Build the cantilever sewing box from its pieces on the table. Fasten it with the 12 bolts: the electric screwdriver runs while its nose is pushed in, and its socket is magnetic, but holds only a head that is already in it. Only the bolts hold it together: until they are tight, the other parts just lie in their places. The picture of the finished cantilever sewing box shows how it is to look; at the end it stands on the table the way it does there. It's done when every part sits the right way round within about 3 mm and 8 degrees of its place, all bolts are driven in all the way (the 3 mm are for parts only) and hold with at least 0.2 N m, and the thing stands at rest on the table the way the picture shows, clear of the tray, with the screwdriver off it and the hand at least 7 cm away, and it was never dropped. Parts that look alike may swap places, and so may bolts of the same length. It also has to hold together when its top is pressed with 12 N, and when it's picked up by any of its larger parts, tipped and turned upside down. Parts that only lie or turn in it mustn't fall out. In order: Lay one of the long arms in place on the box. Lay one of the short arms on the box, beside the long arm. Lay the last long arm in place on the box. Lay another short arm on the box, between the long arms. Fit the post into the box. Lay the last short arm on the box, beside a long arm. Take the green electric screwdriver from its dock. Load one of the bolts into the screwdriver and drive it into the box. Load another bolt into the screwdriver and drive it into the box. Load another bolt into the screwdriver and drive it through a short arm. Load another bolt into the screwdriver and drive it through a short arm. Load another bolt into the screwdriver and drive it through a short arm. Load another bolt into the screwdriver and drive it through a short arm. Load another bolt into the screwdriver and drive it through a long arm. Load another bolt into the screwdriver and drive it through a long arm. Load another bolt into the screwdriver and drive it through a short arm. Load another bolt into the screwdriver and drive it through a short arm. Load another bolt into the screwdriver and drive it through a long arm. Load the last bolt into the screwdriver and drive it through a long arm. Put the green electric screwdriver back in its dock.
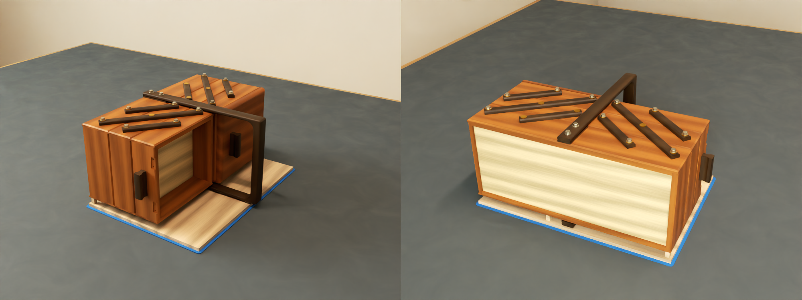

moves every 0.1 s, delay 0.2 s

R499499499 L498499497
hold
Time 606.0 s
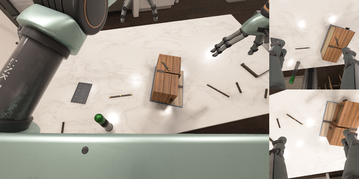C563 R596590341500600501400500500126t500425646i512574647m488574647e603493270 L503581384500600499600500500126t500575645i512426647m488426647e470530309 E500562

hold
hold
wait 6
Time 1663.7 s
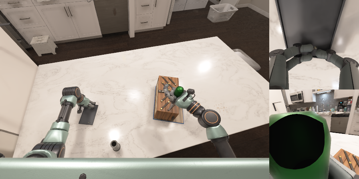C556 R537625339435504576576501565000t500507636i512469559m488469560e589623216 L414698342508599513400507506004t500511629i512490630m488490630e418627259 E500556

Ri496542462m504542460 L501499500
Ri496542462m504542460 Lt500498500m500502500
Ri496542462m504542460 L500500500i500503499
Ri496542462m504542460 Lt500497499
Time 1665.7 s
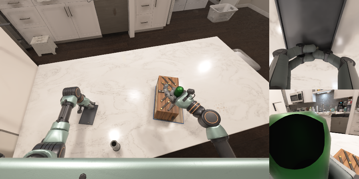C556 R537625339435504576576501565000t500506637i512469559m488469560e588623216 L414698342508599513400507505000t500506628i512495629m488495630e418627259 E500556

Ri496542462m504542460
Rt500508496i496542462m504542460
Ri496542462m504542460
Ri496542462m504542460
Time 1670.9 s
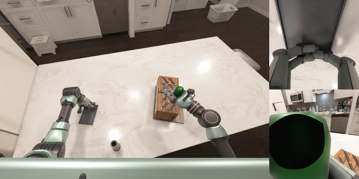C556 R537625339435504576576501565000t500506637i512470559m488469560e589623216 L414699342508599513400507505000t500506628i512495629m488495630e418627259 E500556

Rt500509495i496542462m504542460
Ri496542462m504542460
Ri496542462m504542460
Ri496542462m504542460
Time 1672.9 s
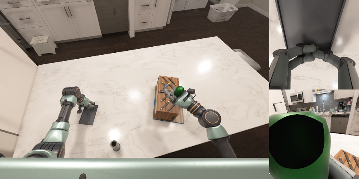C556 R537624339435504576576501565000t500507636i512470559m488469560e589623216 L414698342508599513400507505000t500506628i512496629m488495630e417627259 E500556

R499486499i496542462m504542460 L499488499
R500486499i496542462m504542460 L500487499500500499500
R496485503501497500500i496542462m504542460 L507487501497496497500
R489484510502493501500i496542462m504542460 L518489502493491495500
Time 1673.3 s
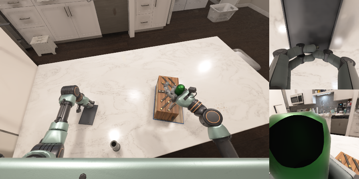C556 R537620339435503576576501565000t500507636i512470559m488469560e590622216 L413694342508599513400507506000t500506628i512496629m488495630e416627258 E500556

R484479517502489502500i496542462m504542460 L527489504489486493500
R480473521502486503500i496542462m504542460 L534487505485482491500
R478469522503485503500i496542462m504542460 L537485504484480490500
R477467523503484503500i496542462m504542460 L539483502483479490500
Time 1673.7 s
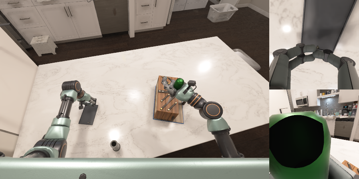C556 R532612343428499569569501572000t500507636i512470559m488469560e588625225 L421689343514599505401514492000t500506628i512496629m488495630e419626264 E500556

R476467523503483503500i496542462m504542460 L540482502482479490500
R475468523503483502500i496542462m504542460 L541481505482479490500
R478472520503486502500i496542462m504542460 L540482505482479490500
R481475516502488501500i496542462m504542460 L539481504481479490500
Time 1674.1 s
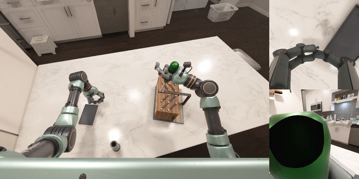C556 R521599353414491550550500587000t500507636i512470559m488469560e578629248 L439681344530594486412522457000t500506628i512496629m488495630e426622275 E500556

R485479511501490501500i496542462m504542460 L539480503480479491500
R489483508501492500500i496542462m504542460 L540479502480479492500
R494489504501495500500i496542462m504542460 L540480503480480492500
Ri496542462m504542460 L541482504480480491500
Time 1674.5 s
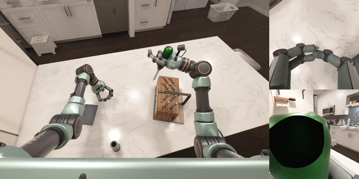C557 R513589360407486534534498594000t500507636i512470559m488469560e569626266 L455674346547585474430517430000t500506628i512496629m488495630e432617284 E500556

R500498499t500507496i496542462m504542460 L542483505480480492500
Ri496542462m504542460 L544482503479480492500
Ri496542462m504542460 L543482504479480492500
Ri496542462m504542460 L541483505479481492500
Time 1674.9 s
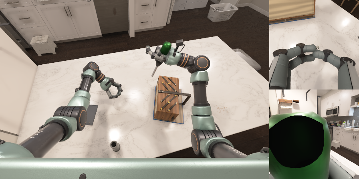C557 R511586362405485528528497596000t500507636i512470559m488469560e567625271 L473665348565569468456499410000t500506628i512496629m488495630e437612290 E500556

Ri496542462m504542460 L540482505478482491500
Ri496542462m504542460 L539482505478482491500
Rt500507497i496542462m504542460 L539482506478482492500
Ri496542462m504542460 L539483505478484492500
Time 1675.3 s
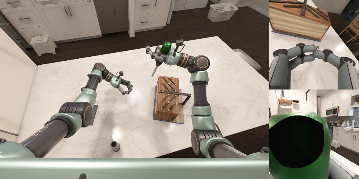C557 R511586362405485528529497596000t500507636i512470559m488469560e567625271 L495656352583547470484469406000t500506628i512496629m488495630e442610293 E500556

Ri496542462m504542460 L534485504480486492500
Ri496542462m504542460 L529486504482487492500
Rt500507497i496542462m504542460 L524489504485490494500
Ri496542462m504542460 L519491504489493495500
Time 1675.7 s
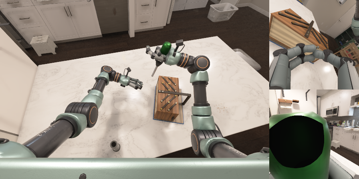C557 R511586362405485528529497596000t500507636i512470559m488469560e567625271 L511649356594527479500441419000t500506628i512496629m488495630e448610292 E500556

Ri496542462m504542460 L512494503493495497500
Ri496542462m504542460 L504497500
Ri496542462m504542460
Ri496542462m504542460
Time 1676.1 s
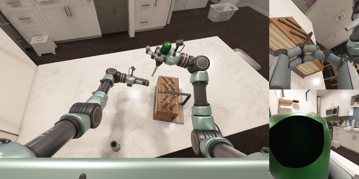C557 R511586362405485528529497596000t500506637i512470559m488469560e567625271 L520645360598517487503427432000t500506628i512496629m488495630e451609292 E500556

Ri496542462m504542460
Ri496542462m504542460
Ri496542462m504542460
Ri496542462m504542460
Ri496542462m504542460
Ri496542462m504542460
Ri496542462m504542460
Ri496542462m504542460
Ri496542462m504542460
Ri496542462m504542460
Ri496542462m504542460
Ri496542462m504542460
Ri496542462m504542460
Ri496542462m504542460
Rt500507496i496542462m504542460
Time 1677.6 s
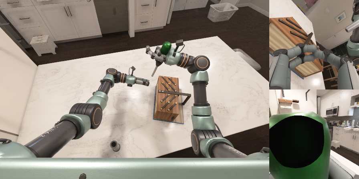C557 R511586362405485528529497596000t500506636i512469559m488469560e567625271 L520645359598517487504427432000t500506628i512496629m488495630e451610292 E500556

Ri496542462m504542460
Ri496542462m504542460
Ri496542462m504542460
Ri496542462m504542460
Ri496542462m504542460
Ri496542462m504542460
Ri496542462m504542460
Ri496542462m504542460
Ri496542462m504542460
Ri496542462m504542460
Ri496542462m504542460
Ri496542462m504542460
Rt500506497i496542462m504542460
Ri496542462m504542460
Ri496542462m504542460
Ri496542462m504542460
Ri496542462m504542460
Ri496542462m504542460
Ri496542462m504542460
Ri496542462m504542460
R499503501499503499500i496542462m504542460
R498509504499508499500t500506498i496542462m504542460 L500497498
R499511506498512500500i496542462m504542460 L500496498
R501511507498515500500i496542462m504542460 L500496498
R504510507497517501500t500507497i496542462m504542460 L499497498
